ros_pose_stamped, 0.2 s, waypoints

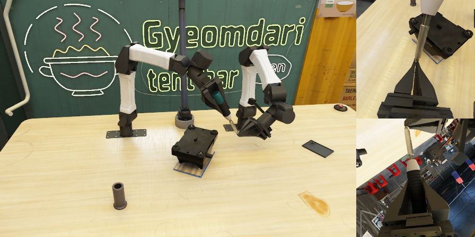R 342 102 265, 78 48 -40, -27 84 48, 31. L 340 179 145, 27 -75 -61, -96 -21 -16, 3. Camera 1266 -185 761, -86 10 -49, 12 99 1
right_pose: {position: {x: 0.3415, y: 0.1016, z: 0.2645}, orientation: {x: -0.002, y: 0.836, z: 0.287, w: 0.467}}
right_gripper: {position: 0.0314}
left_pose: {position: {x: 0.3400, y: 0.1791, z: 0.1453}, orientation: {x: 0.676, y: -0.589, z: 0.386, w: 0.217}}
left_gripper: {position: 0.0035}

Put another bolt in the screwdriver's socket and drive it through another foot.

right_pose: {position: {x: 0.3415, y: 0.1016, z: 0.2645}, orientation: {x: -0.002, y: 0.836, z: 0.287, w: 0.468}}
right_gripper: {position: 0.0208}
left_pose: {position: {x: 0.3403, y: 0.1781, z: 0.1469}, orientation: {x: 0.674, y: -0.591, z: 0.387, w: 0.216}}
left_gripper: {position: 0.0000}
